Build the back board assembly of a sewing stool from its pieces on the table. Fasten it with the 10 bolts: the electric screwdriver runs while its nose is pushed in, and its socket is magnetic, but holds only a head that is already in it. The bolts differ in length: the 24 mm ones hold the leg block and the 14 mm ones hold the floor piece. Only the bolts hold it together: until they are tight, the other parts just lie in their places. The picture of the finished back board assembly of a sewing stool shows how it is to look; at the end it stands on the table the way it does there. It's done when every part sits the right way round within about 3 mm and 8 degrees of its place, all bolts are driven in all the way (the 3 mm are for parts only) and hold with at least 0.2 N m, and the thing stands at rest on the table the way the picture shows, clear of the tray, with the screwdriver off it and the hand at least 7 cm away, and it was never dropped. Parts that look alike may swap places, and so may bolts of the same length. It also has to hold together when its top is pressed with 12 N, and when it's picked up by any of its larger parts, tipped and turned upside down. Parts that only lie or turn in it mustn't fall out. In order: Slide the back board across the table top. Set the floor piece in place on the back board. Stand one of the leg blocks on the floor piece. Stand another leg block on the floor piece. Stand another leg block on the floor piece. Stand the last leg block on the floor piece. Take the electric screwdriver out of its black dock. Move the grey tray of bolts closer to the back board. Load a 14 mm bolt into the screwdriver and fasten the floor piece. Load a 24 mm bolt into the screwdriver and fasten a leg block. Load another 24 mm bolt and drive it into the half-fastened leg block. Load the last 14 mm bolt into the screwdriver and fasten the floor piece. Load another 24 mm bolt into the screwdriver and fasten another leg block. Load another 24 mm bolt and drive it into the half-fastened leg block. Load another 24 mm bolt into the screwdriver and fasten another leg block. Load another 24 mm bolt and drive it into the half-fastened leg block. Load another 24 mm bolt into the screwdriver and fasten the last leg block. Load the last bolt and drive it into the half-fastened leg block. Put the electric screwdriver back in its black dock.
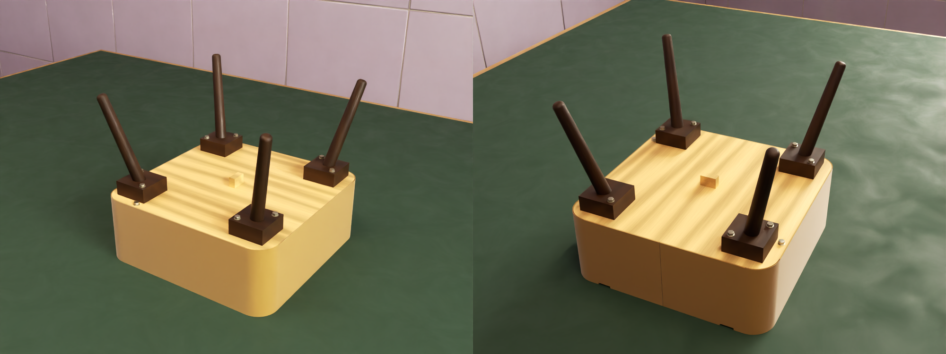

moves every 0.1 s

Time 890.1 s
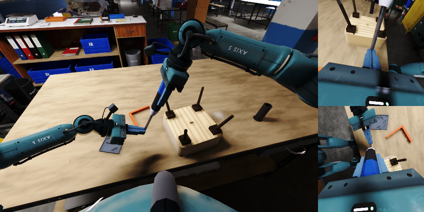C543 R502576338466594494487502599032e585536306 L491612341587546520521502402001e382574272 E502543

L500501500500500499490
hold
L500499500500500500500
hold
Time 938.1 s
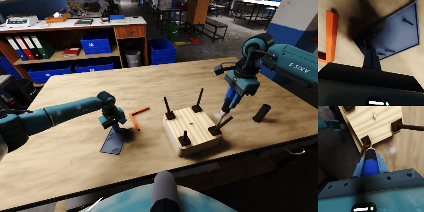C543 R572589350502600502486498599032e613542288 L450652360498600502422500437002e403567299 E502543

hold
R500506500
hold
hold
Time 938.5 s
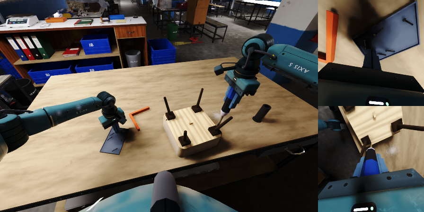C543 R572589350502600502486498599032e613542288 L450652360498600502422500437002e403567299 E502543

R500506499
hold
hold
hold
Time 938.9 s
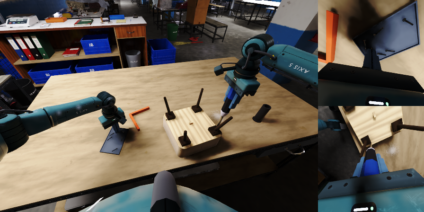C543 R572589350502600502486498599032e613542288 L450652360498600502422500437002e403567299 E502543

R500506500
hold
hold
R500506499
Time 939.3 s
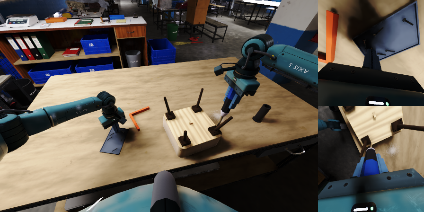C543 R572589350502600502486498599032e613542288 L450652360498600502422500437002e403567299 E502543

hold
hold
hold
R501506500
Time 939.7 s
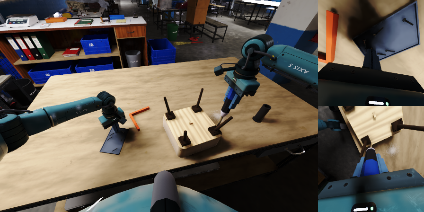C543 R572589350502600502486498599032e613542288 L450652360498600502422500437002e403567299 E502543

hold
R500506499
hold
hold
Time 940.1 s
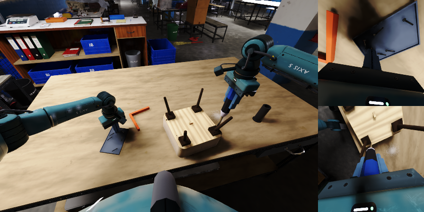C543 R572589350502600502486498599032e613542288 L450652360498600502422500437002e403567299 E502543

hold
R500506500
hold
hold
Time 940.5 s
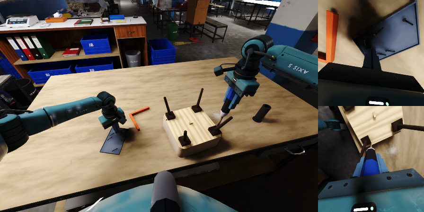C543 R572590350502600502486498599032e613542288 L450652360498600502422500437002e403567299 E502543

R500506499
hold
hold
hold
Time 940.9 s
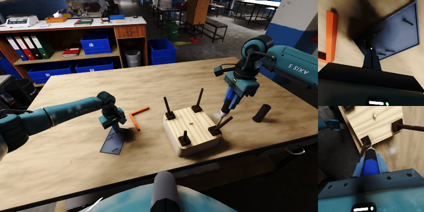C543 R572590350502600502486498599032e613542288 L450652360498600502422500437002e403567299 E502543

hold
hold
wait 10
R501504500499497501500 L500497500
R501498500499493501500 L500493500
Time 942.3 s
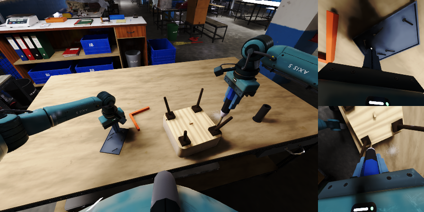C543 R572589350502600502485498599032e613542288 L450651360498600502422500437002e403567299 E502543

R500481500499494500500 L501485500500499499500
R497464500 L503479499500498498500
R487461498500500502500 L508477495501494494500
R474474495500501504500 L515479491502489489500
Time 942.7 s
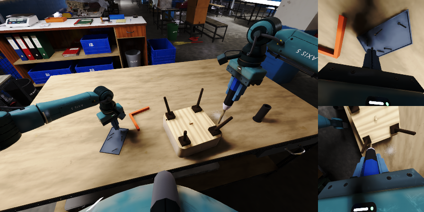C543 R569578350501600501480499598032e612538289 L452643359502600503425504434002e399564298 E502543

R463489493499501505500 L523483486501483482500
R457497491498501506500 L528487483500479476500
R453501490498501507500 L531489480498476473500
R452503491498501508500 L533489479496476472500
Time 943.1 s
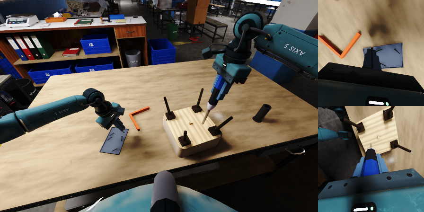C543 R551576346492600499482499598032e606538294 L465634354532594508453524415002e390566289 E502543

R453502492498502508500 L534489479494477471500
R453501492498502507500 L533489480492478470500
R452500492498501507500 L532488479490480470500
R452499492498501508500 L531487479489482470500
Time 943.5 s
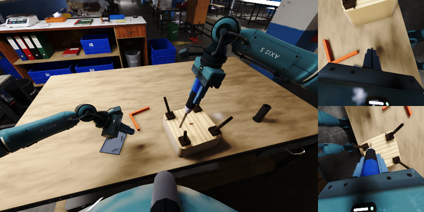C543 R530577342481598496484501599032e598541300 L478626347566574515496524403002e384571278 E502543

R452499491498502508500 L527487481488485472500
R453501490498502507500 L522488483489488476500
R457502491499501506500e480502509 L516491488492492482500
R463501494499501506500 L510495492495496489500
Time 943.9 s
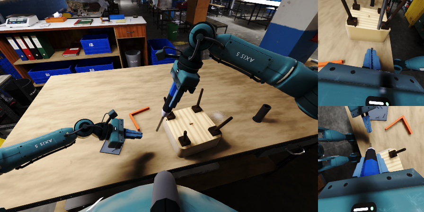C543 R510579338471595494486502599032e588544305 L487621341585549519520505402002e383577270 E502543

R474501496499501505500 L506498496498498495500
R484501497499500503500 L502501498499500498500
R492499498
L500500500
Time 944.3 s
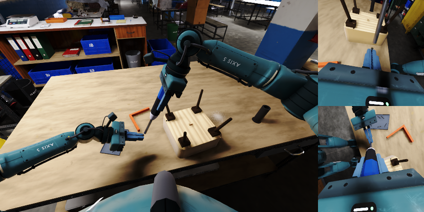C543 R501580337466594493486502599032e584546307 L488621340587545519521502402002e383579268 E502543

hold
hold
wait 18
L500499500
L502497500
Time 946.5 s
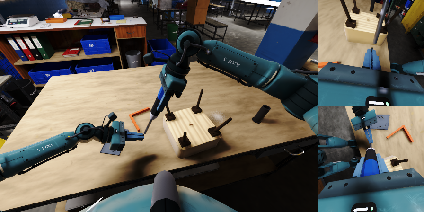C543 R501580337466594493486502599032e584546307 L489621340587545519521502402002e384579269 E502543

L503495499
L503495499
L501495499
L501496500
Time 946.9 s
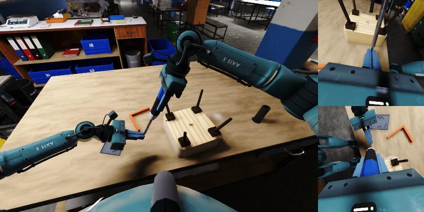C543 R501581337466594493486502599032e584546307 L489619340587545519521502402002e383579269 E502543

L501496500
L502496500
L502495500
R500499500 L503493500
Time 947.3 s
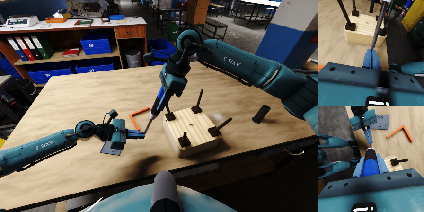C543 R501580337467594493486502599032e584545307 L490617340587546519521502402002e383578270 E502543

L503491500
L503493500
L503494501
L502496502
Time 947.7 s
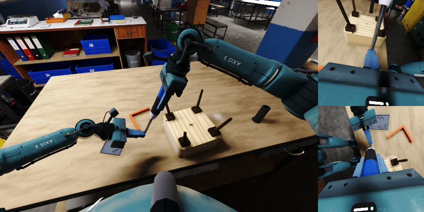C543 R502580337466594493486502599032e584545307 L491616340587546519521501402000e383577271 E502543

L502495502
L501495501
L501495501
L501495500
